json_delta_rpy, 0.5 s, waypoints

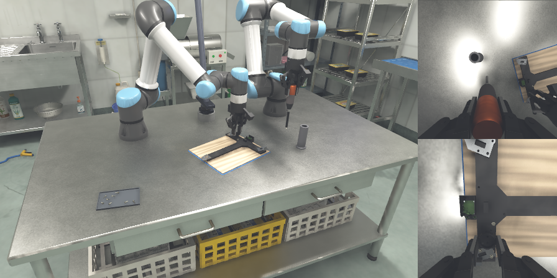R 302 49 61, 0 0 -100, 31 -95 0, 29. L 391 270 263, 0 0 -100, 0 -100 0, 35. Camera 1451 -522 700, -82 31 -48, 35 94 0

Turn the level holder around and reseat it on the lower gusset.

{"right": {"position": {"x": -1.0, "y": 2.2, "z": -12.4}, "rotation": {"roll": 0.0, "pitch": 0.0, "yaw": 0.5}, "grip": 0.01}, "left": {"position": {"x": 0.0, "y": 0.1, "z": 1.0}, "grip": 0.00}}
